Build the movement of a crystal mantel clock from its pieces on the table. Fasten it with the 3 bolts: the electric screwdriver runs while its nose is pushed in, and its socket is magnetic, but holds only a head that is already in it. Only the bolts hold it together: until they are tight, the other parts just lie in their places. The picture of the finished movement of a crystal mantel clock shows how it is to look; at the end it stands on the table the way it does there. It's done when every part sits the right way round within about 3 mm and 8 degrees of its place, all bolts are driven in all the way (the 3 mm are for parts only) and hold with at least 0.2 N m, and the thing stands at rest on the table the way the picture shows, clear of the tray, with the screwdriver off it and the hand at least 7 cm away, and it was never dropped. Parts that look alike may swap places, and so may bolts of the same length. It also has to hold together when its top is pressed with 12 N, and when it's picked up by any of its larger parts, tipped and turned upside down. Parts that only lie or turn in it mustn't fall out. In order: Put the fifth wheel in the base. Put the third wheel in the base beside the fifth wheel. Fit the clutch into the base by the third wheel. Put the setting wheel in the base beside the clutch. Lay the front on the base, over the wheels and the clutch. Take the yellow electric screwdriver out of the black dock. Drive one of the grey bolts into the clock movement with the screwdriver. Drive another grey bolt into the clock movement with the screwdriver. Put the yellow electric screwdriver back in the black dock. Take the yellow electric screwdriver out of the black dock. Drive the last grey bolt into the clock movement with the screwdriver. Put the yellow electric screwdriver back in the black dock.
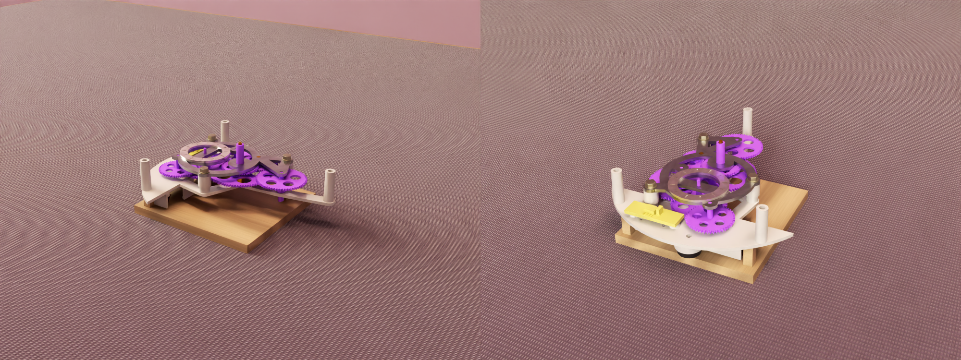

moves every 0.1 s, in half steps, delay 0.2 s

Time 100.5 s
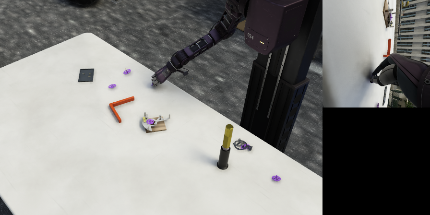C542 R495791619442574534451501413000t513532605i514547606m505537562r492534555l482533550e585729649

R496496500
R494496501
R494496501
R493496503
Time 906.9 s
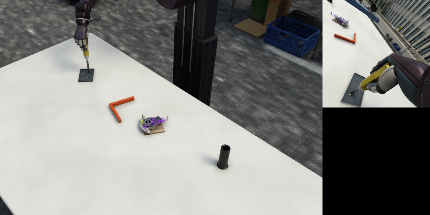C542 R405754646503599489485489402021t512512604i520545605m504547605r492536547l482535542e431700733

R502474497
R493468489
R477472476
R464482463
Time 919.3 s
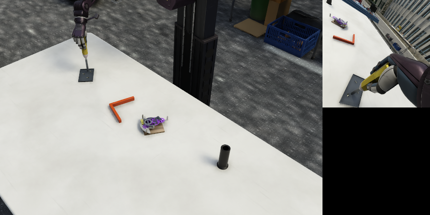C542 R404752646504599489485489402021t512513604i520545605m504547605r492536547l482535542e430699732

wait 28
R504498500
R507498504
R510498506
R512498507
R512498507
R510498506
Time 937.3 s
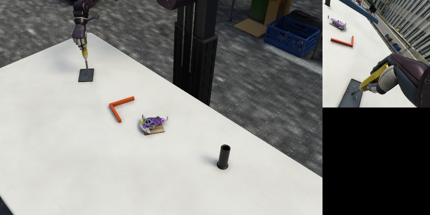C542 R405750642505599488485489402021t512512604i520545605m505547605r492536547l482535542e432704730

R506514501
R503508499
hold
hold
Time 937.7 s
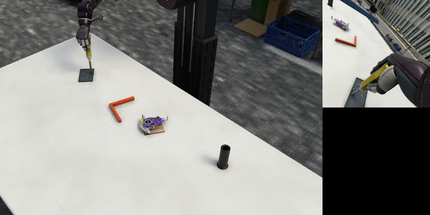C542 R409753644505599488485489402021t512512604i520545605m505547605r492536547l482535542e433704732

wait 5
Rt501513498
hold
hold
hold
R492498502497508493500
R479500503498520485500e497494501
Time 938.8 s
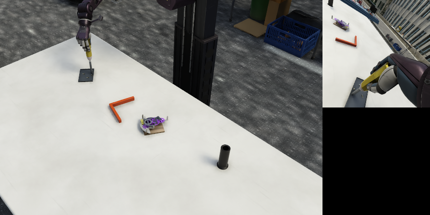C542 R409754644505599488485489402021t512513604i520545605m505547605r492536547l482535542e433705732

R470502507497528479500
R467502508498530477500
R468502510497530479500
R468502513497532479500
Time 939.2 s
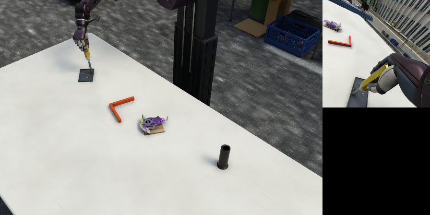C542 R405754645514598484470489405021t512513604i520545605m505547605r492536547l482535542e433704732

R469504516495532478500
R471506517496532476500
R472508518498530477500
R474510519498530477500
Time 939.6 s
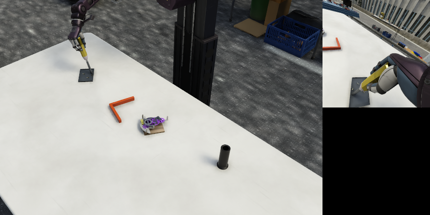C542 R398755647525594477450493414021t512513604i520545605m505547605r492536547l482535542e433705732

R473512521498530477500
R475514522497530479500
R478516524498530480500
R479516527499532478500
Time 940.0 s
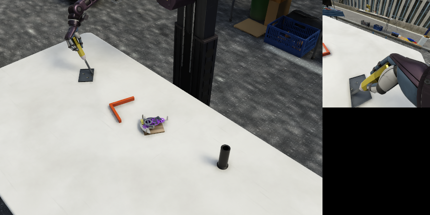C542 R393758651535589469433501426021t512513604i520545605m505547605r492536547l482535542e434705732

R482518529499530478500
R484518530498530480500
R486520529497530479500
R489520529498530477500
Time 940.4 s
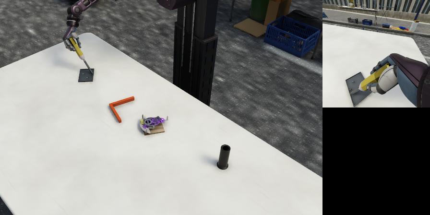C542 R389761656540582460419511442021t512513604i520545605m505547605r492536547l482535542e435706733

R491522530498530477500
R493522531499530478500
R493524531499528478500
R495526530500528477500
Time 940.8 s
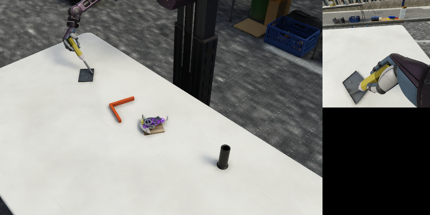C542 R386765662543574449412524459021t513513604i520545605m505547605r492536547l482535542e436707734

R500526531499530476500
R503526530499530476500
R505526529498528477500
R506524528498528477500
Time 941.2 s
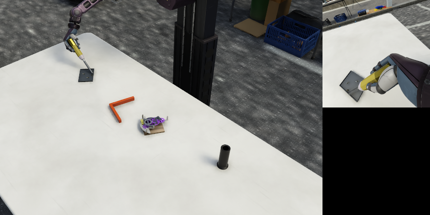C542 R385770668544566439411538477021t514513604i520545606m505547605r492536547l482535542e438708736

R511526528500528477500t498512499
R514526527499528476500
R516526527499526476500e506500509
R517528525499526476500t498512498
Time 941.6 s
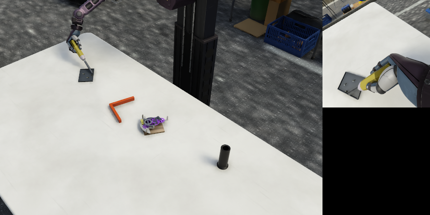C542 R386775673541557429415553493021t514513604i520545606m505547605r492536548l482535542e440709738

R519528526500526474500
R522526525500528474500t497512498
R523524524497528475500
R526522523497526475500t496512498
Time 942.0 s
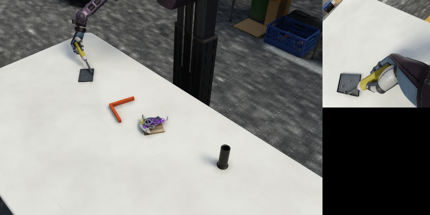C542 R389780678537548420426567506021t515513604i520546606m505547605r491536548l482535542e442710739

R520516510497518482500
R511508493501508491500
R506502483t495512498
R504498479
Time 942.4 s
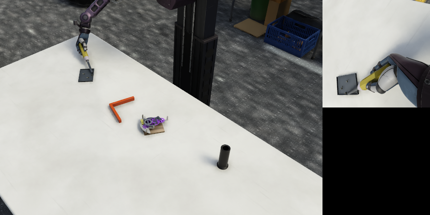C542 R393784681530540413439578515021t514513604i520546606m505547605r491536548l482535542e444711742

R503498480
R503498480
R504498482
R504498482
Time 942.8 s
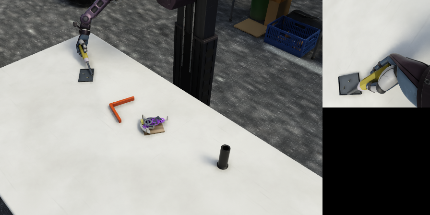C542 R393784678530541414439578516021t514513604i520546606m505547605r491536548l482535542e444712740

R504500482
R503500480
R503500480t495512498
R503500480
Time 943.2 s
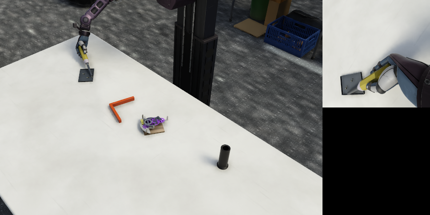C542 R393784674530540414439578516021t514513604i520546606m505547605r491536548l482535542e443712739

R504500486
hold
hold
hold
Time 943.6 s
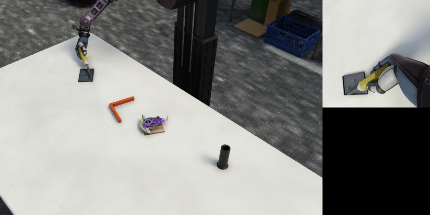C542 R393784671530540414439578516021t514513604i520546606m505547605r491536548l482535542e443713737

hold
hold
Rt494512498
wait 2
R504498498
R503498495
hold
R503498492
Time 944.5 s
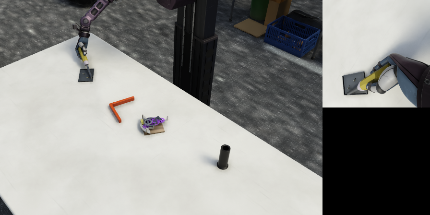C542 R393784671530540413439578516021t513513604i520546606m505547605r491536548l482535542e443713737

hold
R503498492
R504498493
R503498492
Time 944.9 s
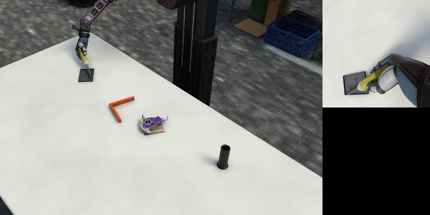C542 R393784670530540414439578516021t513513604i520546606m505547605r491536548l482535542e443713737

R503498492
hold
R503500495
R503500495
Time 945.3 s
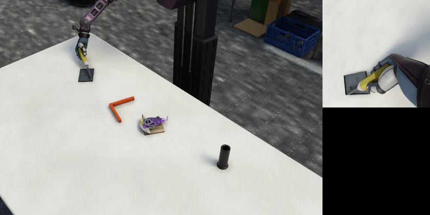C542 R393784669530540414439578516021t513513604i520546606m505547605r491536548l482535542e442713737

R504498493
R504498493
R501498494
R501500494
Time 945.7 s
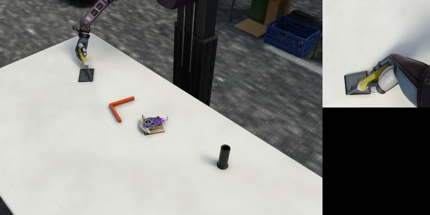C542 R394784668530540414439578516021t513513604i520546606m505547605r491536548l482535542e442713736

R503500492
R504500490
R503498499502500501500
Ri499495498
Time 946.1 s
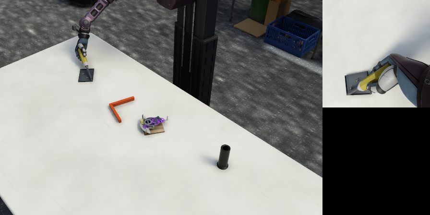C542 R393784667530541414439578516021t513513604i520545606m505547605r491536548l482535542e442713736

hold
hold
hold
hold
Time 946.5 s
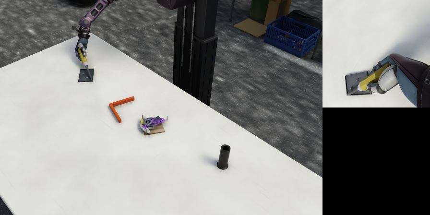C542 R393784667529541413439578516021t512513604i520545605m505547605r491536548l482535542e442713736

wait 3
R504500498
R505502496
R507502493
R506502490
R507502488
R507502488
R507504488
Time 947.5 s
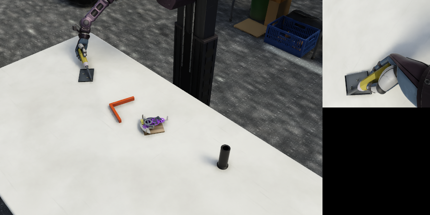C542 R394784667529540413439578516021t512513604i520545605m505547605r491537548l482535542e442713736

R512504489503500499500
R515502491503504499500
R520502494502508501500
R524502496502512501500
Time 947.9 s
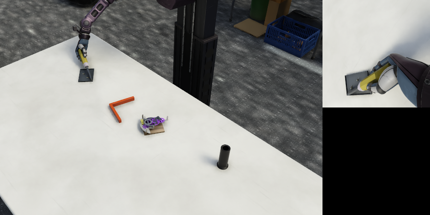C542 R394785667529541413439578516021t512512604i520545605m505547605r491537547l482535542e442713736

R527502498502512501500t496512498
R528500501503512499500
R528500501503512499500
R524500499503510499500
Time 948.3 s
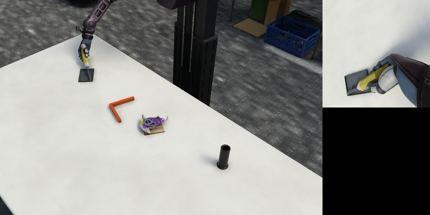C542 R397785667521541411441578521022t513512604i520546606m505547605r491536548l482535542e443712739

R517498499
R507498500502500501500
R503496502
R503496502
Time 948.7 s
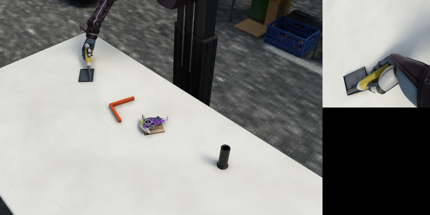C542 R400785668514541410443578526022t513513604i520546606m505548605r491536548l482535542e444710743

R503496502503498499500
R503498499
hold
hold
